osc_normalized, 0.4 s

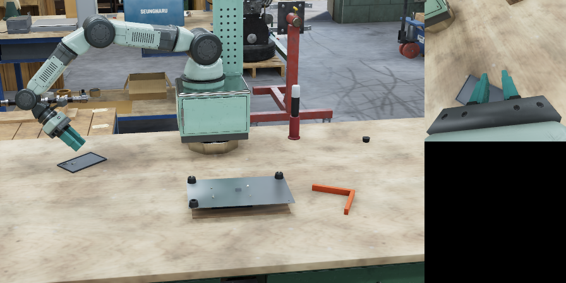R 166 -474 99, 19 69 -70, 97 -26 1, 30. Camera 2013 -197 838, -92 9 -38, 10 99 -2

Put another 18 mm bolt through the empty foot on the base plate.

[-0.308, -0.295, -0.225, -0.125, 0.027, 0.099, 0.37]
